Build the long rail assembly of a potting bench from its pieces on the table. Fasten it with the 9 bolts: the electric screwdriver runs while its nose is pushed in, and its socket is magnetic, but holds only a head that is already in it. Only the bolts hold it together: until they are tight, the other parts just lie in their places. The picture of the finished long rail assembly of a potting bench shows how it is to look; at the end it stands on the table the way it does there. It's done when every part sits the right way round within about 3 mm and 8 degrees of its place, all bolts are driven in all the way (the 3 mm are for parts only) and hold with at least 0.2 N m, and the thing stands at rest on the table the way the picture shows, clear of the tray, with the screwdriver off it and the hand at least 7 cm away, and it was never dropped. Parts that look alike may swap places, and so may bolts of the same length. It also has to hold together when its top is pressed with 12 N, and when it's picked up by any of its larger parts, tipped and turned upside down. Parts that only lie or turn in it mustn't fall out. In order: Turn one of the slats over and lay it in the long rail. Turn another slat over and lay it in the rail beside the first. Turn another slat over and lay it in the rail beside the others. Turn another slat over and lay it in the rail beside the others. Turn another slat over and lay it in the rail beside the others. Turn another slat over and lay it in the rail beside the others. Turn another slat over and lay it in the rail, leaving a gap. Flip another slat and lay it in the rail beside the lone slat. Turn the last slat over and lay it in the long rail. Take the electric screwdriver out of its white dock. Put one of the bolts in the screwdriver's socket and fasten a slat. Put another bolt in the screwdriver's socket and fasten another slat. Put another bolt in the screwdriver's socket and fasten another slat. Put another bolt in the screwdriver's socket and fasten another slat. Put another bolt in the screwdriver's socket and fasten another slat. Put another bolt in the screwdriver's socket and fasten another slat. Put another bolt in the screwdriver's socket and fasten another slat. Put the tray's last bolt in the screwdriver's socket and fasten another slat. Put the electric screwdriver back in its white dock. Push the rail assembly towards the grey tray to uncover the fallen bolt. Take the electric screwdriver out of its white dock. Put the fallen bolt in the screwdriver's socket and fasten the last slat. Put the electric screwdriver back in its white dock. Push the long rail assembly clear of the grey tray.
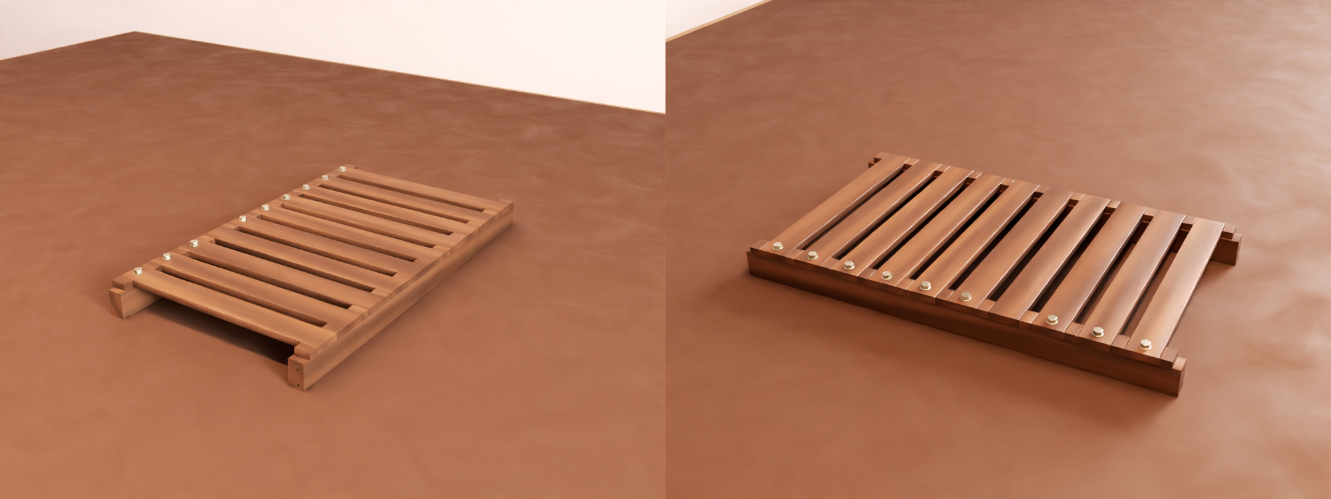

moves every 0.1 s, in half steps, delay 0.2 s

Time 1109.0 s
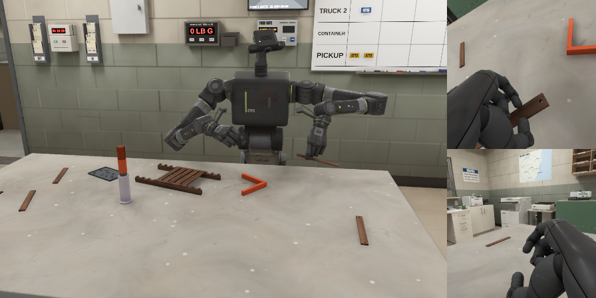C518 R517618617577554466501446416018t517524607i517570608m506543574r490540566l479539559e440636704 L583636624473595513532496595008t517469606i518437608m506455563r490457556l478458551e670588680

R478472514498514468500 L409446501510518531500
R474470517498516468500 L407444499508518533500
R472478517500516468500 L409450499508516531500
R470476517498514470500 L408446497508516533500
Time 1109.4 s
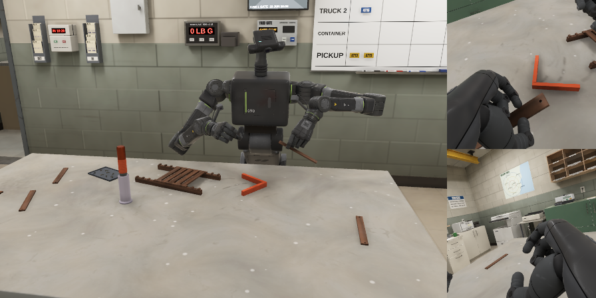C518 R515611618583535457479447418018t517524607i517570608m506543574r490540566l479539559e444643711 L563625625455586524545499589008t517469606i518437608m506455563r490457556l478458551e663587671

R467478520498514470500 L407448499508518533500
R463480524496516467500 L407448501508518533500
R461480526496516467500 L409448503508516531500
R456482529496514469500 L409448503508516531500
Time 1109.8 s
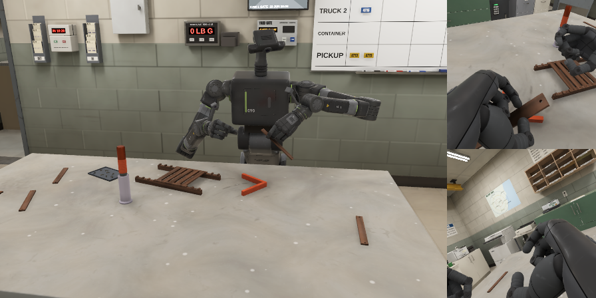C518 R510606621584516447459454421018t517524607i517570608m506543574r490540566l479539559e453652719 L542614625440571536556505583008t517469606i518437608m506455563r490457556l478458551e654591661

R454484533496514469500 L407446501508518533500i501507496
R452484535494516469500 L407448499508518533500
R450484534494516469500 L409450499508516531500
R454484529494516469500 L409450501508516531500t500493497e409532471
